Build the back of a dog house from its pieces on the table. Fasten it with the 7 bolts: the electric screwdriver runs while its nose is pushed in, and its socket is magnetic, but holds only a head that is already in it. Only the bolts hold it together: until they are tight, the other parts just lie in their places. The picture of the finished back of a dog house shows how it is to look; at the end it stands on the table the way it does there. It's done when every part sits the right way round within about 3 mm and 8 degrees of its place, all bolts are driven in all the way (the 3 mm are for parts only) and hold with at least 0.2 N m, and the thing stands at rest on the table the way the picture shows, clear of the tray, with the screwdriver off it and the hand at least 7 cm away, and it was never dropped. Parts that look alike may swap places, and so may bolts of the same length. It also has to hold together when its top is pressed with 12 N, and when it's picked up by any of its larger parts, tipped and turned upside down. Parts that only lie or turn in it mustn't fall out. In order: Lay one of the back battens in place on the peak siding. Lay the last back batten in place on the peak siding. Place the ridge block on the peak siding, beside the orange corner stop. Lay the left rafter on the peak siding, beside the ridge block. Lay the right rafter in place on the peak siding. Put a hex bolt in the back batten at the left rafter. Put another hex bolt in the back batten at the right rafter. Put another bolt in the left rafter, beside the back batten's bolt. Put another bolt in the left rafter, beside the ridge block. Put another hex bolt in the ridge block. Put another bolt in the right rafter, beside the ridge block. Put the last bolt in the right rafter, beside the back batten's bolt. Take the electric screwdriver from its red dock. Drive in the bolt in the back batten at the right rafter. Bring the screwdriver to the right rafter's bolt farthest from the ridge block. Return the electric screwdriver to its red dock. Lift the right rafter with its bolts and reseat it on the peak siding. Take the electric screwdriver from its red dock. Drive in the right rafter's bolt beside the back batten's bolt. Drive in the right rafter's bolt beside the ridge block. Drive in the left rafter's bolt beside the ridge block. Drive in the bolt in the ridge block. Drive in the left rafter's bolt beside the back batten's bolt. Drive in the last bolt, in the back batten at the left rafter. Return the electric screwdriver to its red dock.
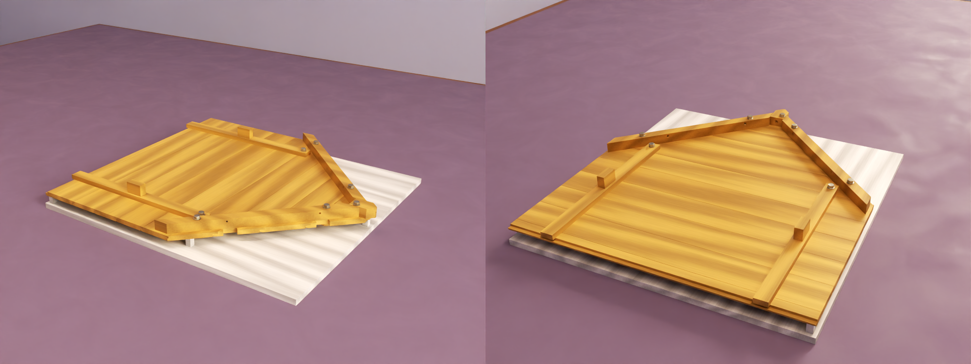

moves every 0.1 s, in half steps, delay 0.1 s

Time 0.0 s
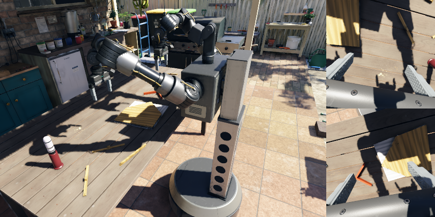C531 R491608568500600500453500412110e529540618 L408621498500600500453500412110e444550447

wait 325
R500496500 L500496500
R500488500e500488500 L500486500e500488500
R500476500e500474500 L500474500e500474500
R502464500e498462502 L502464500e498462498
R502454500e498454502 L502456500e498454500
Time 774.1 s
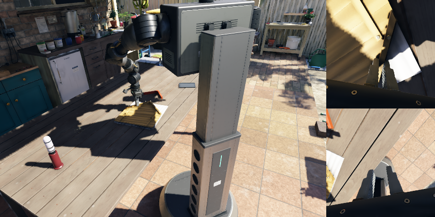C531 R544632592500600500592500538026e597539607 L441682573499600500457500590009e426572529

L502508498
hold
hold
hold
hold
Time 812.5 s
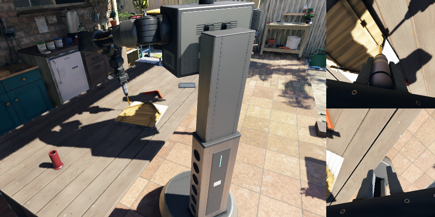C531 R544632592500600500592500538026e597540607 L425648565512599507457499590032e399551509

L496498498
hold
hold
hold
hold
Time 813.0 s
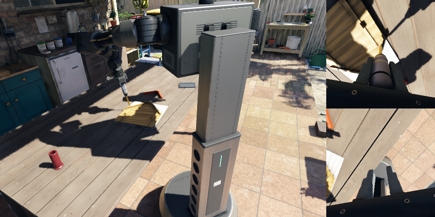C531 R544632592500600500592500538026e597540607 L424648565514599508457499590032e398551507

hold
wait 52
L500498498
L500500498
L500502498
L500502498
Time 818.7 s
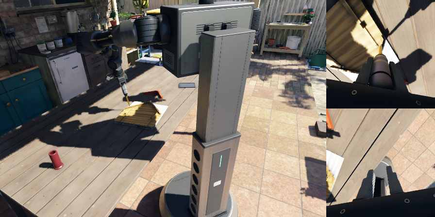C531 R544632592500600500592500538026e597540607 L424648564514599508457499590032e398551507

L502502498
hold
L502500500
L502500500
L502502500
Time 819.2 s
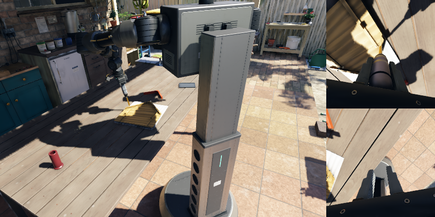C531 R544632592500600500592500538026e597540607 L424649564514599508457499590032e398552507

L500502500
L500502500
L500502498
hold
L500504498
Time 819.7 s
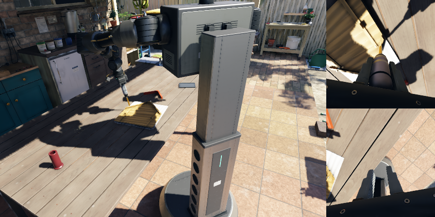C531 R544632592500600500592500538026e597540607 L424650564514599508457499590032e398552507

hold
hold
hold
hold
hold
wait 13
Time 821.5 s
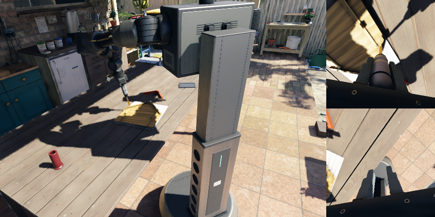C531 R544632592500600500592500538026e597540607 L424650564514599509457498590032e398552507

hold
hold
hold
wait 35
L500502500
L500500500
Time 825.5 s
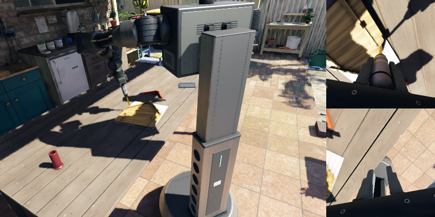C531 R544632592500600500592500538026e597540607 L424650564514599509457498590032e398552507

hold
hold
L498500500
L498498500
hold
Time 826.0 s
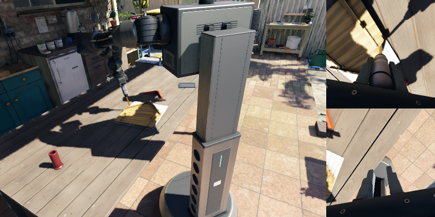C531 R544632592500600500592500538026e597540607 L424650564514599508457499590032e398552507

L500494500
hold
hold
hold
hold
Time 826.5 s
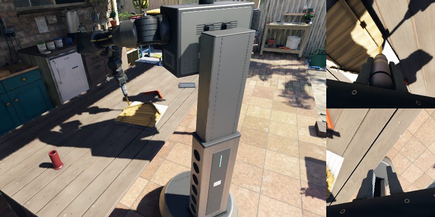C531 R544632592500600500592500538026e597540607 L424649564514599508457499590032e398552507

hold
hold
hold
hold
hold
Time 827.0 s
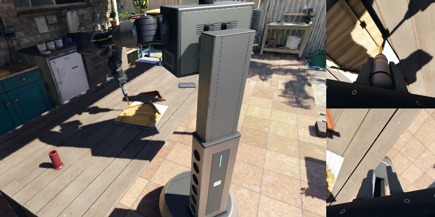C531 R543632592500600500592500538026e597540607 L424649564514599508457499590032e398552507

hold
hold
hold
hold
hold
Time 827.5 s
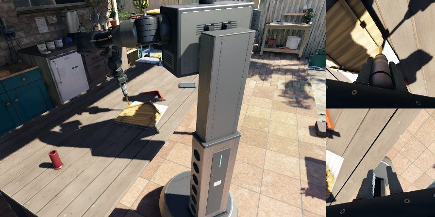C531 R544632592500600500592500538026e597540607 L424649564514599508457499590032e398552507

hold
hold
hold
hold
hold
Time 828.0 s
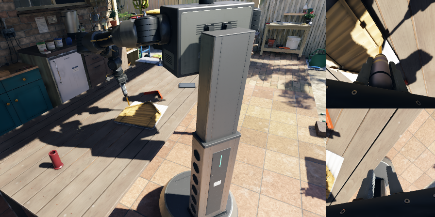C531 R544632592500600500592500538026e597540607 L424649564514599508457499590032e398552507

hold
hold
hold
hold
hold
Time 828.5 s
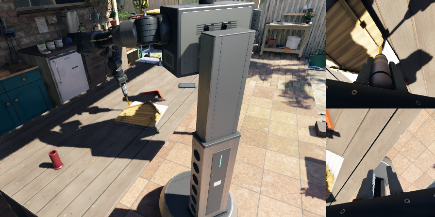C531 R544632592500600500592500538026e597540607 L424649564514599508457499590032e398552507

hold
hold
hold
hold
hold
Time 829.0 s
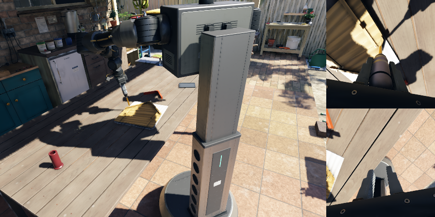C531 R544632592500600500592500538026e597540607 L424649564514599508457499590032e398552507

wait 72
L502496500498500502500
L504492502498500504500
L508492506496500506500
L510494506494500510500
L512496506494500512500
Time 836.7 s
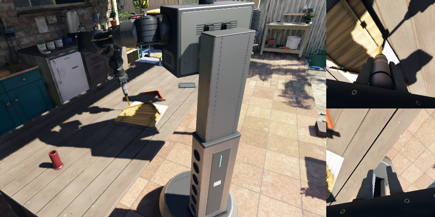C531 R543632592500600500592500538026e597540607 L425648565511599506457499590032e399551509

L510496506494500512500
L510496504494500510500
L510496504494500510500
hold
L504498502
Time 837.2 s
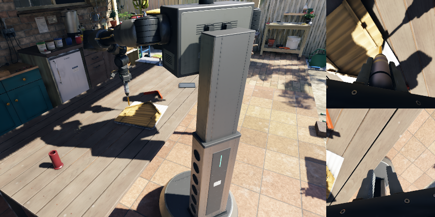C531 R544632592500600500592500538026e597540607 L427648566501600501457500590032e404551516

hold
hold
hold
hold
hold
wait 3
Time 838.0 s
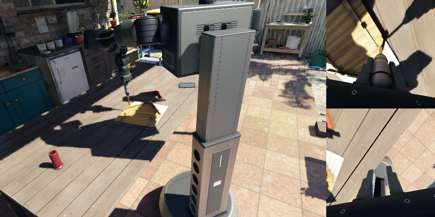C531 R544632592500600500592500538026e597540607 L427648567501600500457500590032e404551517

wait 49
L502500498
L502502498
L500504498
L500504500
L502502500
L504500502
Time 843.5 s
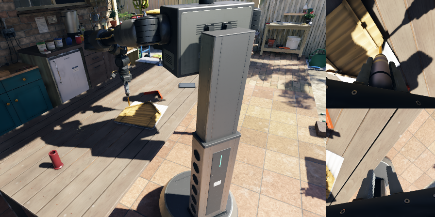C531 R544632592500600500592500538026e597540607 L427649566501600500457500590032e405551517

L504500500
hold
L502500498
L502500500
L504500500
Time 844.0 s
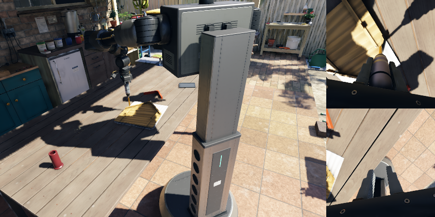C531 R544632592500600500592500538026e597540607 L428650566501600500457500590032e405552518

hold
hold
hold
hold
hold
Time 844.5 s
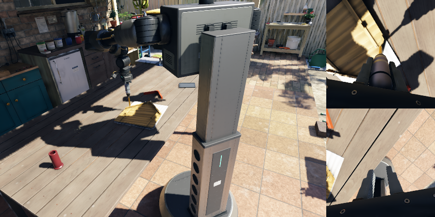C531 R544632592500600500592500538026e597540607 L429650567501600500457500590032e405552518

hold
hold
hold
hold
hold
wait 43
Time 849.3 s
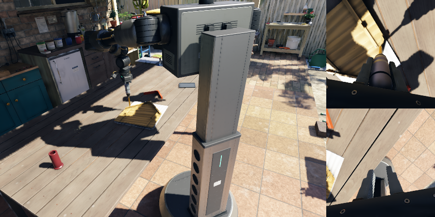C531 R544632592500600500592500538026e597540607 L428650567501600500457500590032e405552518

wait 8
L500498500
hold
hold
L498500500
hold
L500502498
L500504498
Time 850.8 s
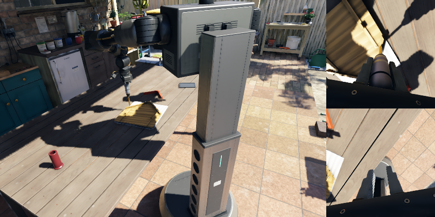C531 R544632592500600500592500538026e597540607 L428650567501600501457500590032e405552518

L500506498
hold
L500506500
hold
hold
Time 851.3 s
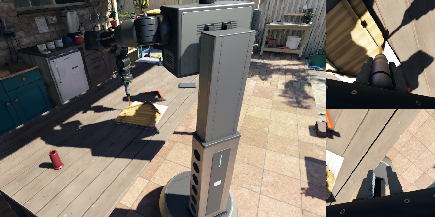C531 R544632592500600500592500538026e597540607 L428650567501600501457500590032e405552518

hold
hold
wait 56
L498506500
L498508500
L498510498
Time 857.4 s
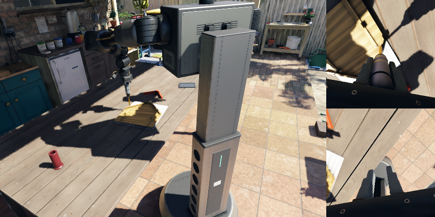C531 R544632592500600500592500538026e597540607 L428650567501600500457500590032e405552518

hold
L500508500
hold
hold
hold
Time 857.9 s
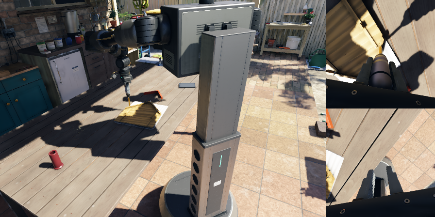C531 R544632592500600500592500538026e597540607 L428651567501600500457500590032e405553518

L500506498
hold
hold
hold
hold
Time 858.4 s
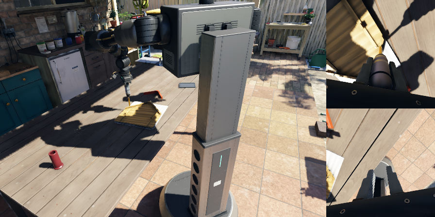C531 R544632592500600500592500538026e597540607 L428651567501600501457500590032e405553518

hold
hold
L500508500
hold
hold
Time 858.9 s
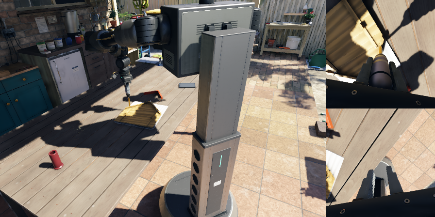C531 R544632592500600500592500538026e597540607 L428651567501600501457500590032e405553518

hold
hold
L500508498
hold
hold
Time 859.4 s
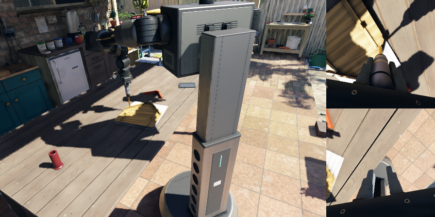C531 R544632592500600500592500538026e597540607 L428651567501600501457500590032e405553518

hold
hold
hold
hold
hold
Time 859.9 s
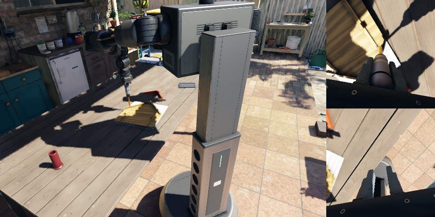C531 R544632592500600500592500538026e597540607 L428651567501600501457500590032e405553518

hold
hold
hold
hold
hold
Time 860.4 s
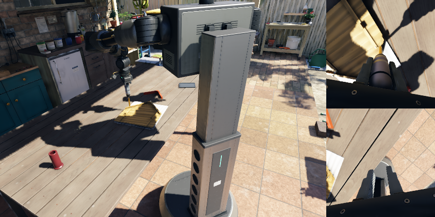C531 R544632592500600500592500538026e597540607 L428651567501600501457500590032e405553518

hold
hold
hold
hold
hold
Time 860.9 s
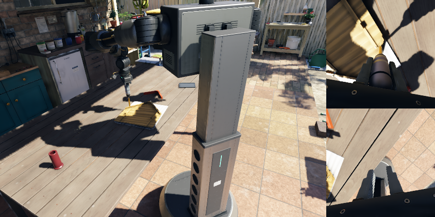C531 R544632592500600500592500538026e597540607 L428651567501600501457500590032e405553518

hold
hold
hold
hold
hold
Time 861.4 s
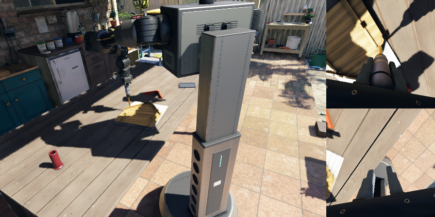C531 R544632592500600500592500538026e597540607 L428651567501600501457500590032e405553518

hold
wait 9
L498504498
hold
hold
hold
